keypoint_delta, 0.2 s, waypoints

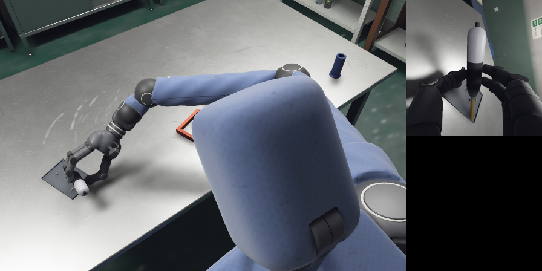R -395 934 628, -61 47 -63, -60 -80 -1, 26, tips 0 -25 176, 15 24 177, -15 24 177. Base. Camera 997, 0 76 65, 100 0 0

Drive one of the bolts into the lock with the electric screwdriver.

R497499512500488493518512491t500528488i500478492m500477491 B500500500
